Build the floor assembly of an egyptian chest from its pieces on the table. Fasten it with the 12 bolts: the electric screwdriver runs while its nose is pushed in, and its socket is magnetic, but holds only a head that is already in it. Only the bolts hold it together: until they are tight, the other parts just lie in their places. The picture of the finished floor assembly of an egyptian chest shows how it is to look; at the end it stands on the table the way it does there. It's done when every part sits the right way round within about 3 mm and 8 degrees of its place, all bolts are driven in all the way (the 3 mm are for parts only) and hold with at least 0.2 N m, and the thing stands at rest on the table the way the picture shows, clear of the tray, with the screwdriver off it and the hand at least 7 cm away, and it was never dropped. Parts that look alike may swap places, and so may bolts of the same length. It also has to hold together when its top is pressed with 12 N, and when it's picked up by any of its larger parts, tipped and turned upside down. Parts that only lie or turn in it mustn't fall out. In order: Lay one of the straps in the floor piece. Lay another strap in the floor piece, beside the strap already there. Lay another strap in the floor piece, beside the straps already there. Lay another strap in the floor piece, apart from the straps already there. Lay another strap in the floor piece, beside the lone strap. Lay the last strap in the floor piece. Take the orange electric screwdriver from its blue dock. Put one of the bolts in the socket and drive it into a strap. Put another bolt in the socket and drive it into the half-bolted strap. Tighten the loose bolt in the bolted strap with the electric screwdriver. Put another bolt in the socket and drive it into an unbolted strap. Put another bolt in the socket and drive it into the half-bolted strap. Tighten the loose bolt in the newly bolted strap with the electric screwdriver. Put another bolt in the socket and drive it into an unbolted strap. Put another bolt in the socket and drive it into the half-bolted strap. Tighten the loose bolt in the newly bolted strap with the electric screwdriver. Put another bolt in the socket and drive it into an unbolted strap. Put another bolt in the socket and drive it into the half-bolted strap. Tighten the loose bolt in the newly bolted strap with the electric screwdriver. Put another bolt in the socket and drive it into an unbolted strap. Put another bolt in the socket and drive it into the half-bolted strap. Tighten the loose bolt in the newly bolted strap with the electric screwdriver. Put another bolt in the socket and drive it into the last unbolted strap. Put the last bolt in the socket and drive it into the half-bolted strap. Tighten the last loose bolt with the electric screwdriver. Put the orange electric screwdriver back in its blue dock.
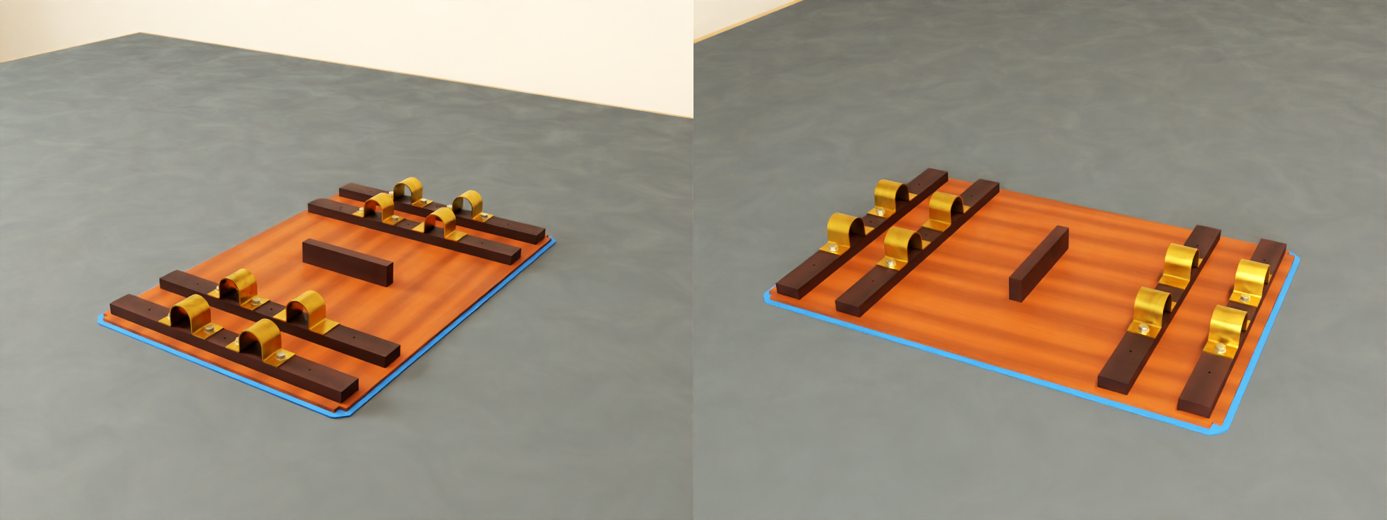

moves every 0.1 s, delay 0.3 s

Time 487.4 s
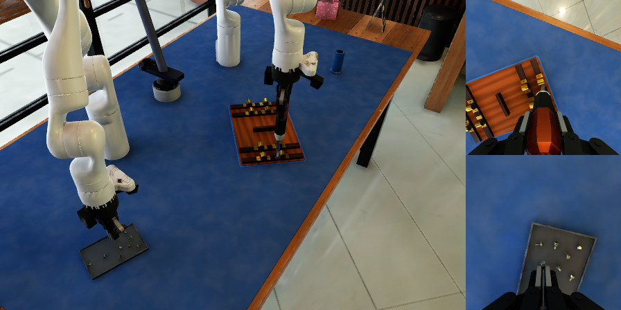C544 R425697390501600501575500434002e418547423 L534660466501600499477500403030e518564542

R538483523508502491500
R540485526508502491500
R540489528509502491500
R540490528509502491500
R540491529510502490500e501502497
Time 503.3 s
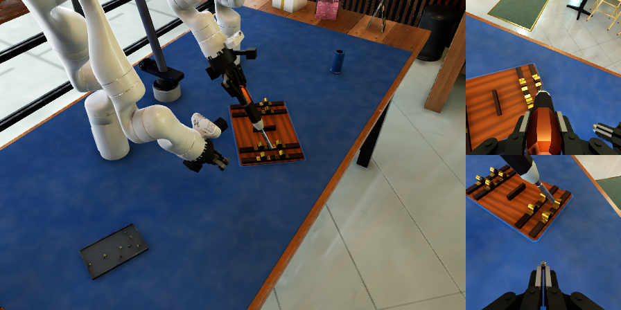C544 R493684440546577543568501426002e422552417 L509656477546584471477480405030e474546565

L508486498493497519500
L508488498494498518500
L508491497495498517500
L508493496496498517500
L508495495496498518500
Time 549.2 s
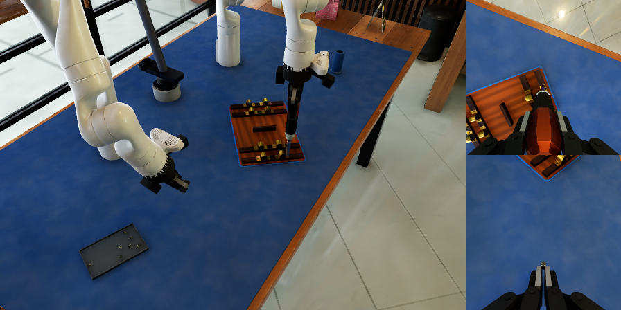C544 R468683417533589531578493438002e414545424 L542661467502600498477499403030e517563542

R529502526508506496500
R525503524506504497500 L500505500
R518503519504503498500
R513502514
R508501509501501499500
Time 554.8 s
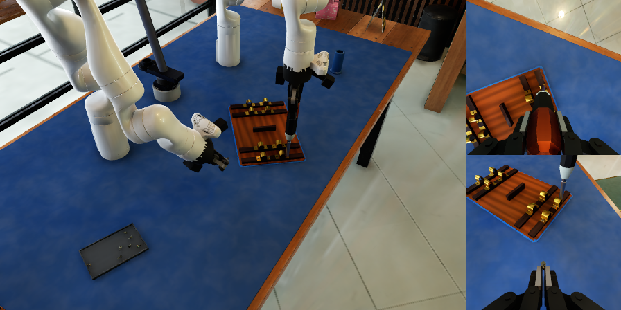C544 R493684440546578543567501426002e421552415 L542661467502600498477499403030e517563542

L513502509494500510500
L516502513492500513500
L518504516490501515500
L520507515489501516500e539498525
L520510515489500516500
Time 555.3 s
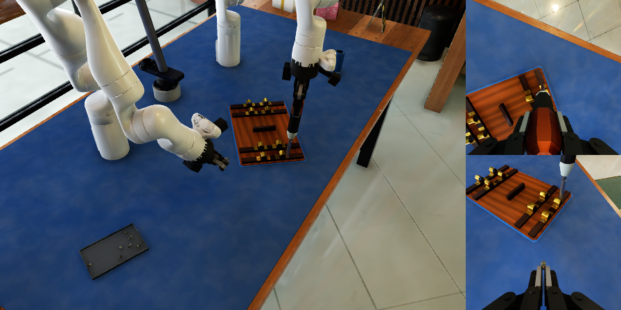C544 R493684440546577543567501426002e421552415 L546661471493599491478489403030e522560547

L519510514490500516500
L518512514490500514500
L516512514490500513500
L512509510493500510500
L509506508495500508500
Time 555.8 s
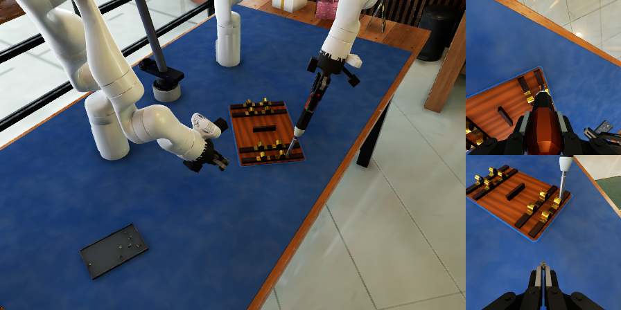C544 R493684440546577543567501426002e421552415 L557665479466589470484464408030e543559561

L505500504
L502494503499501502500
L501490501
L503491501
hold
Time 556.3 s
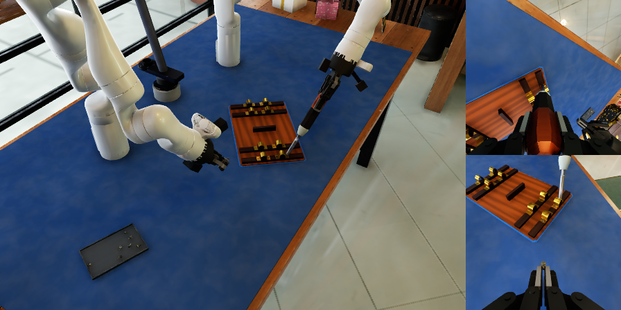C544 R493684440546577543567501426002e421552415 L562669484455580461490452413030e558565570

hold
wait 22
L501498500
L501496500
L500493501
L498489501500499498500
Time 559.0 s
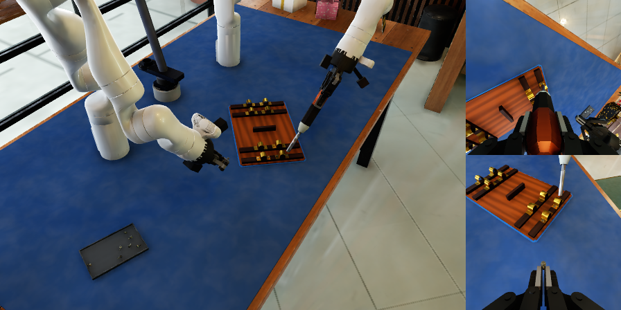C544 R493684440546578543567501426002e421552415 L563666484454580462490452413030e558564570

L494485499501499496500
L487482496502499493500
L480481494503499490500
L474481493504499486500
L469484492505498485500
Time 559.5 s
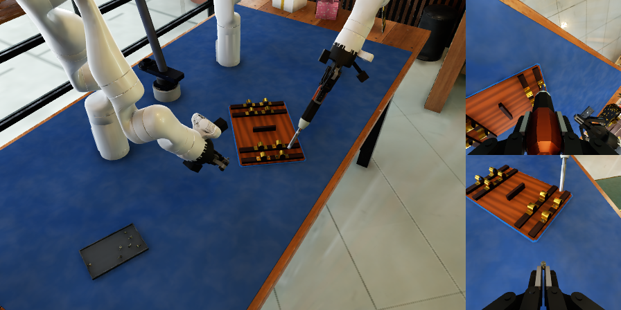C544 R493684440546577543567501426002e421552415 L561661484458582462489454412030e555561571

L466488491506498484500
L468491492506498484500
L469495492505499485500
L472498491504499486500
L475503492504499489500
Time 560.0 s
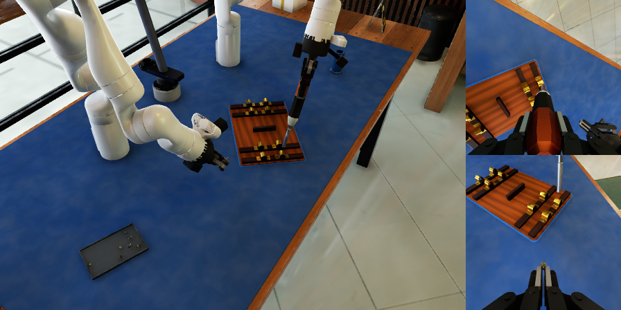C544 R493684440546577543567501426002e421552415 L547654480482593470481466408030e532548570

L481505493503499491500
L488508496502499494500
L493508498501500496500
L497506499
L499504500
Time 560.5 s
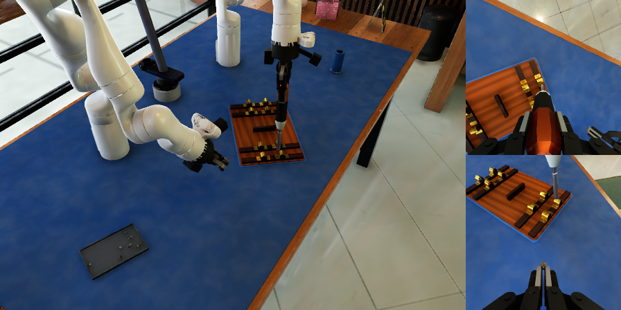C544 R493684440546577543567501426002e421552415 L534655476502597477477478405030e514545565

hold
hold
hold
hold
hold
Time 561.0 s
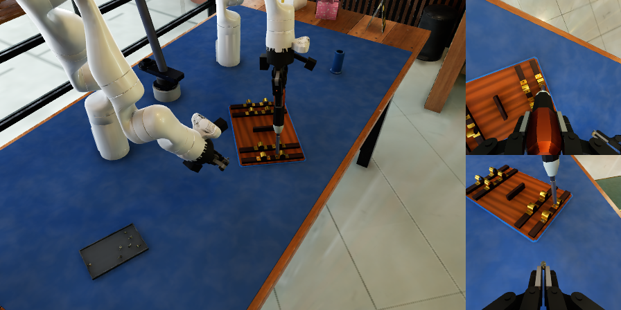C544 R493684440546578543567501426002e421552415 L533658475505597477476479405030e511546563

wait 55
L500501501
L500503501
L500505501e496501497
L500505501
L499505501
L500504501
L499502500
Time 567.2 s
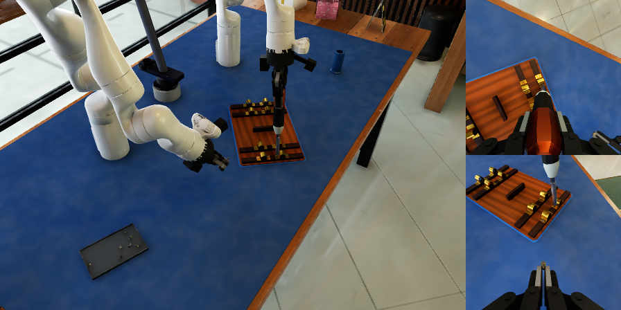C544 R493684440546578543567501426002e421552415 L533659475505597477477479405030e511546562

hold
L500501499501500500500
L500500498
L501500496502500500500
L501500492505500500500
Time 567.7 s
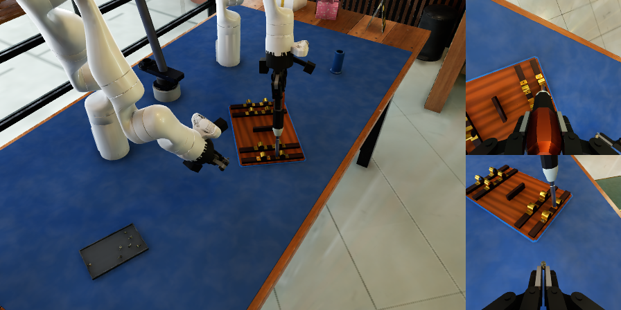C544 R493684440546577543567501426002e421552415 L532661476505597477477479405030e510546562

L502499486508500501500
L502499482510500501500
L503501482511500501500
L502502484510500501500
L501503492
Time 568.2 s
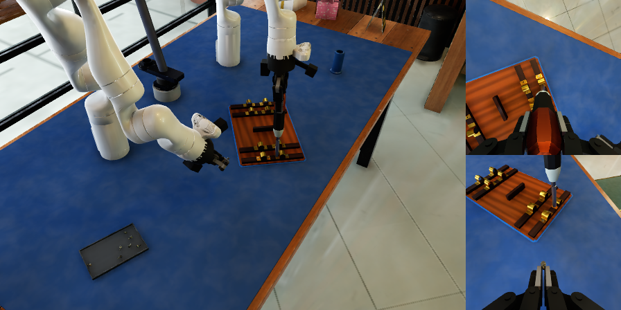C544 R493684440546578543567501426002e421552415 L533660472504599485477486404030e511551555

L500505499
L500505501
L500507500
L500507501500500500500
L500508501
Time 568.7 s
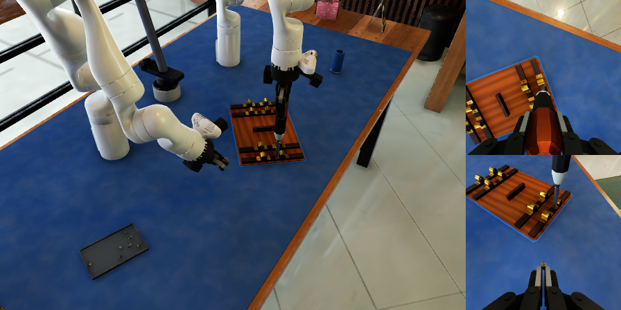C544 R493684440546578543567501426002e421552415 L534660466502600498477498403030e513562542

hold
hold
hold
hold
hold
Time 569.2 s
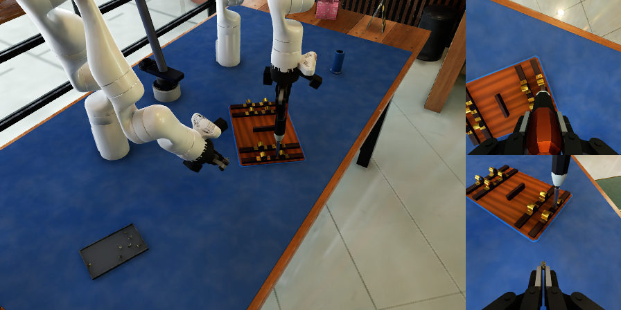C544 R493684440546577543567501426002e421552415 L534661466502600498477498403030e513562542

hold
hold
hold
hold
hold
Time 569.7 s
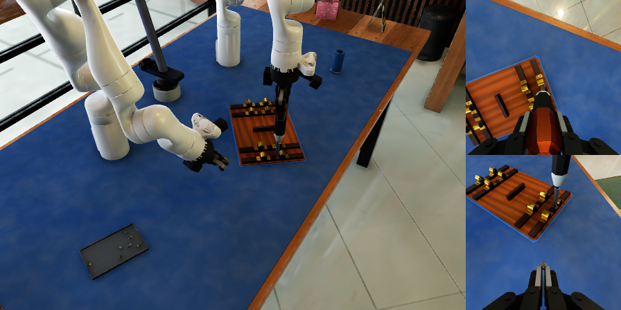C544 R493684440546577543567501426002e421552415 L534661466502600498477498403030e513562542

hold
hold
hold
hold
hold
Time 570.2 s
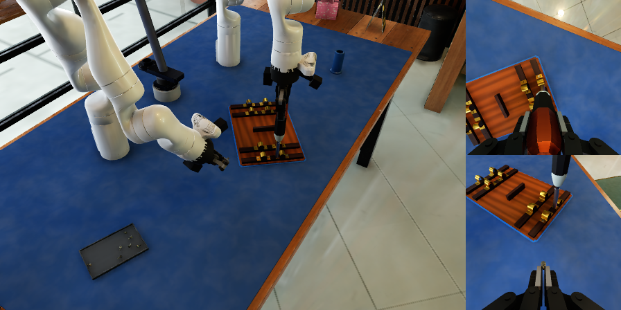C544 R493684440546578543567501426002e421552415 L534661466502600498477498403030e513562542

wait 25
L499503501
L498500501
L495499503499500498500
L491501504498500496500
L485502506497500492500
L480504508496500489500
L476505510494500486500
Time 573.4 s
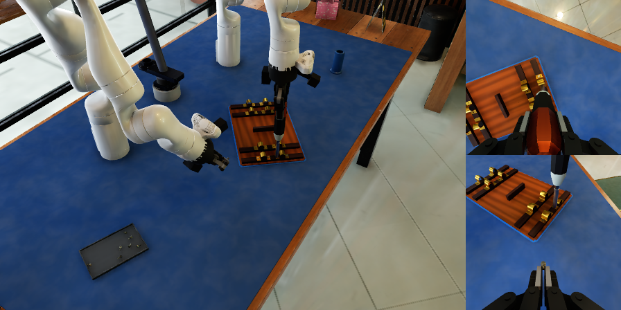C544 R493684440546577543567501426002e421552415 L532661467505600496477497403030e512561543

L475507509495500486500
L476508510495500486500
L478510510494500487500
L480510510495500488500
L481511508496500489500
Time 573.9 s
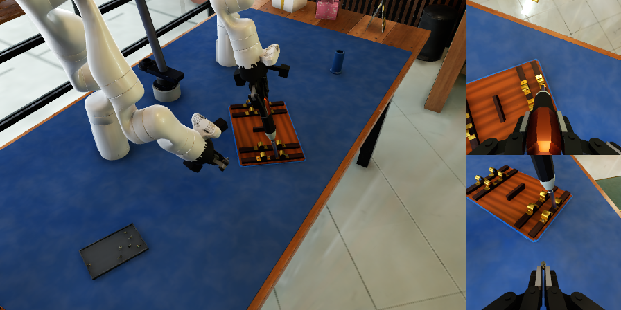C544 R493684440546577543567501426002e421552415 L521663471532594486476494403030e492552551

L482512508496500489500e457510503
L485511507496500491500
L489507505498500494500
L495499502
L497494502
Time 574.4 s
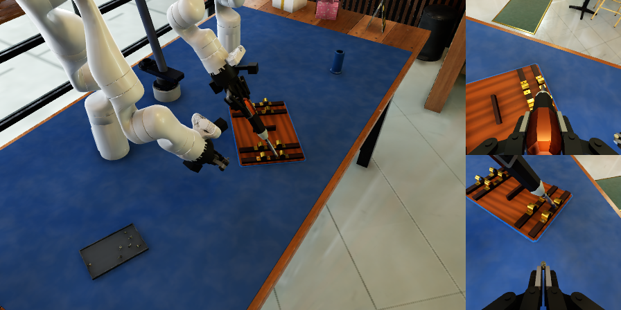C544 R493684440546577543567501426002e421552415 L510668476555580476473489404030e467553556

L498491500
L499492500
hold
hold
hold
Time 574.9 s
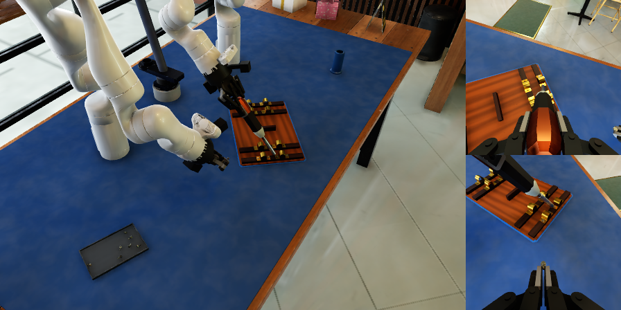C544 R493684440546577543567501426002e421552415 L508667477557579475473490404030e462554557

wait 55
L499497500
L498494500
L498488500498500501500
L499483501497499504500
L502478501495499509500
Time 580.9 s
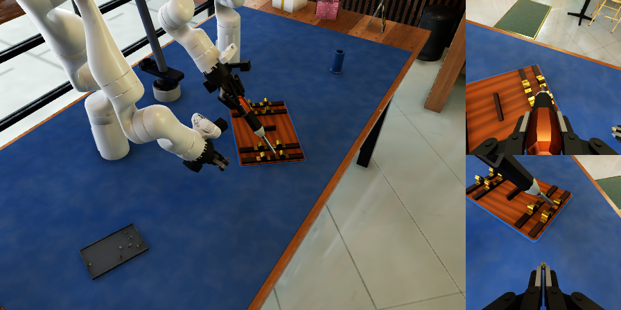C544 R493684440546578543567501426002e421552415 L508666477557578475473490404030e462554558

L504474501493499514500
L506472500491498518500
L508472500491497521500
L509476499491497521500
L509480498492498520500
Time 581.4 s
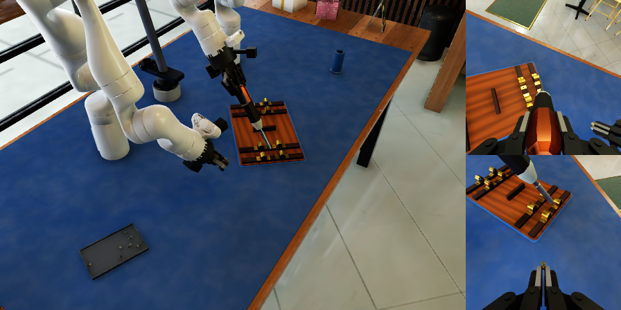C544 R493684440546578543567501426002e421552415 L508656477545584469477477405030e471546566

L508486498493498519500
L509488497494497518500
L509491497495498517500
L508493496496498516500
L508495496497498516500
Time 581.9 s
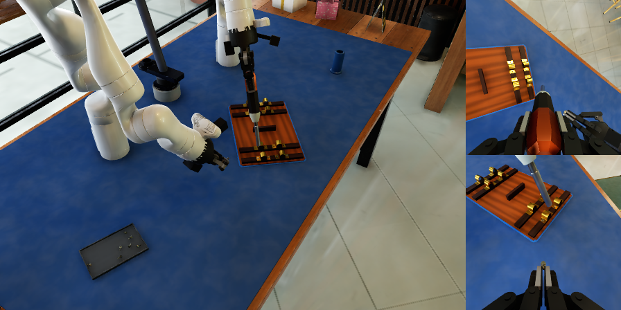C544 R493684440546578543567501426002e421552415 L513646477515590458494458409030e492537579

L508496495497498517500
L509499494497498518500e527505493
L509501493498498520500
L509504490498498523500
L510506488499498525500
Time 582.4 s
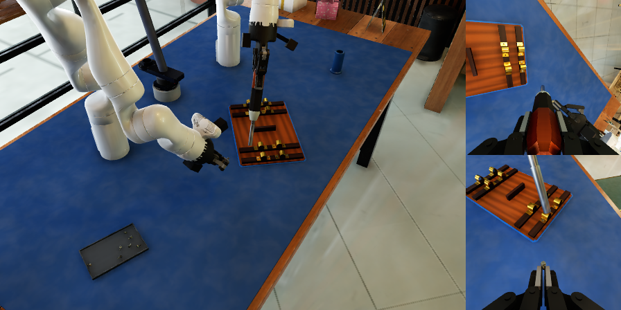C544 R493684440546578543567501426002e421552415 L517644475490587452511453412030e506537581

L508510487500498523500
L505511488500498520500
L502512490499499516500
L502510492499499511500
L500507495500500506500
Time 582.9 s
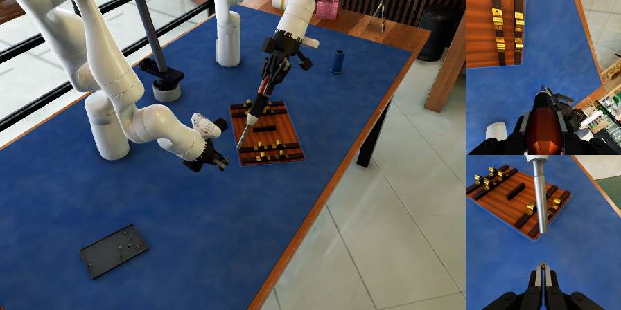C544 R493684440546578543567501426002e421552415 L521647470459577450531460414030e525544573

L498504497
L499502498500500501500
L499500499
hold
hold
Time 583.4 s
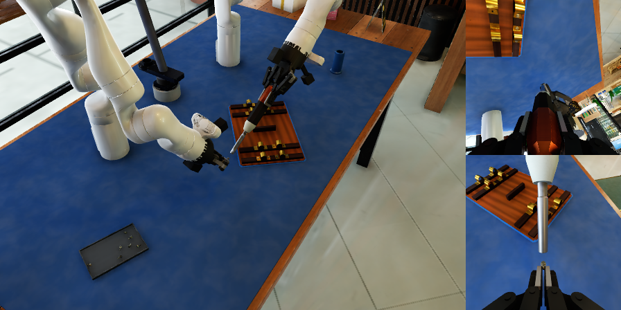C544 R493684440546578543567501426002e421552415 L522651467450570450537465414030e536551567

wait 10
L500499500499500501500
hold
hold
hold
hold
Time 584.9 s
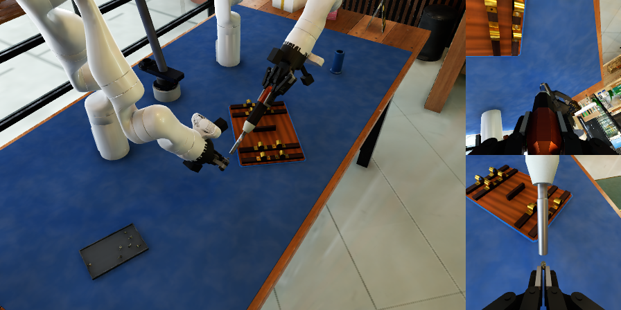C544 R493684440546578543567501426002e421552415 L522651466449570450537465414030e536552567

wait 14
L500501499
L499503499
L497504498
R500499500 L496504498
L497505497
L498504498
L499502499
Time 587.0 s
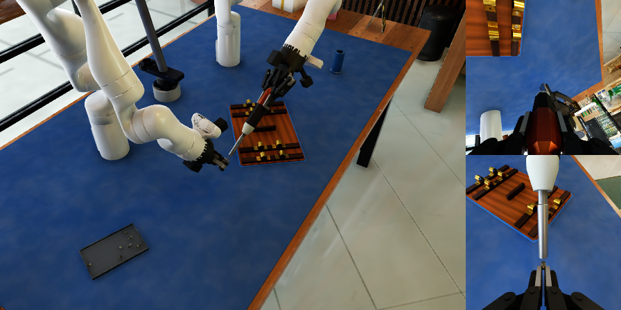C544 R493684440546577543567501426002e421552415 L521653466449570449537465414030e536552566

L499501499
L498500499
L497499498
L495497497501500499500
L494495495502500497500
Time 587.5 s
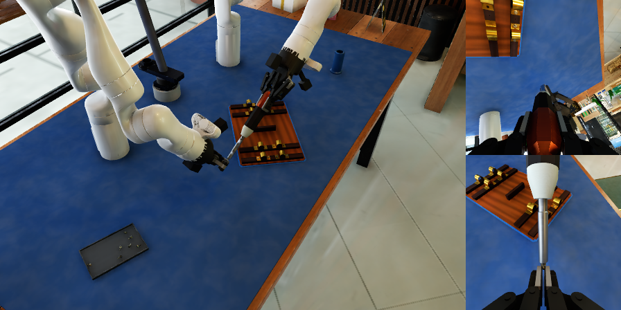C544 R493684440546578543567501426002e421552415 L520654465449569449537465414030e537553565

L490491493505500494500
L488489491507500492500
L487489489507500491500
L489491490507498494500
L493495494509491501500
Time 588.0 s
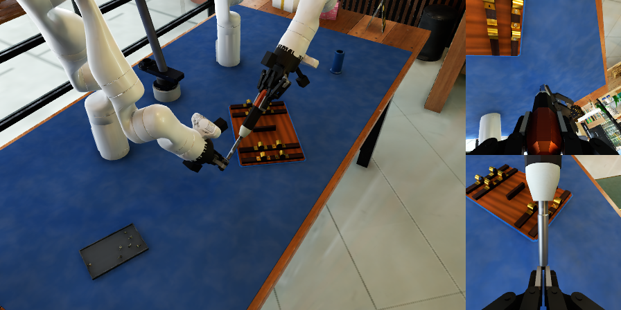C544 R493684440546578543567501426002e421552416 L518651463454576454535468412030e532552564

L497499498510483507500e487501493
L499501500510479510500
L499500500511478510500
L499500500511478510500
L499500499511479510500
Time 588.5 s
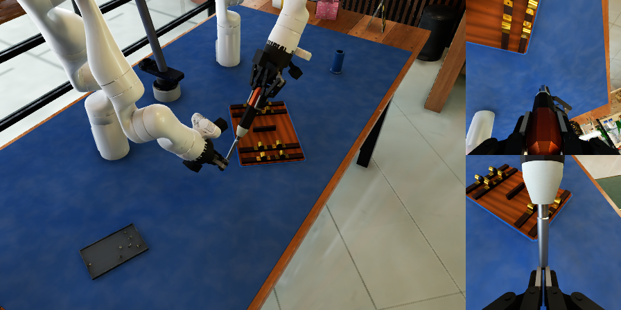C544 R493684440546578543567501426002e421552416 L514648460461583461549483414030e520551559

L500500499511479511500
L500500499511479510500
L499500500510478510500
L499500500511478510500
L499500500511479510500
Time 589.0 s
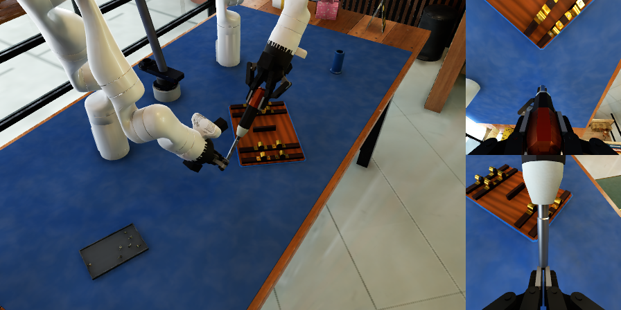C544 R493684440546578543567501426002e421552416 L514648460460584463579511439030e517551556

L500500499511479510500
L499500499511479510500
L499500499510481509500
L499500499505488505500
hold
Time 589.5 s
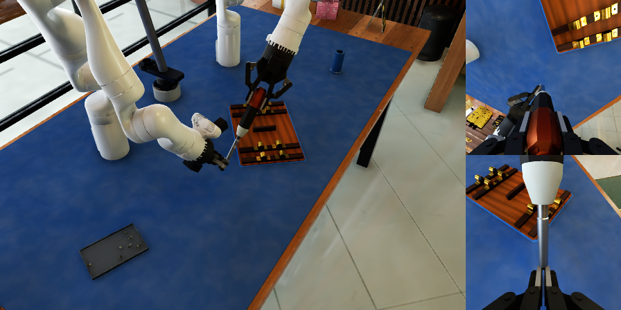C544 R493684440546578543567501426002e421552416 L514648460459584464591535479030e515552555

hold
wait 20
R500500501500500500510
hold
hold
hold
